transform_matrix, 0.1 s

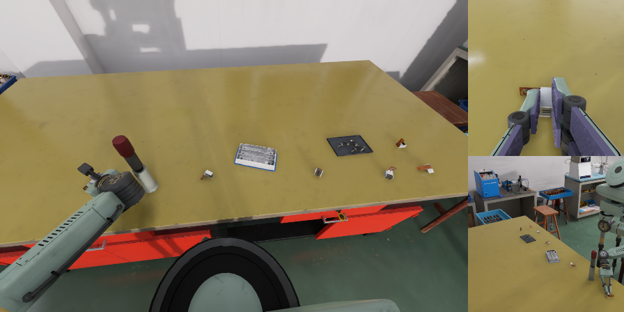R 596 410 31, 47 73 -50, 85 -53 2, 12. Base. Camera 232 -8 554, 63 -7 -77, -11 -99 0
matrix: 0.251 0.847 0.468 0.596 0.434 -0.531 0.728 0.410 0.865 0.020 -0.501 0.031; gripper: 0.012
base: 0.000 0.000 0.000

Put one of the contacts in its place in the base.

matrix: 0.252 0.847 0.468 0.596 0.434 -0.531 0.727 0.410 0.865 0.020 -0.502 0.034; gripper: 0.000
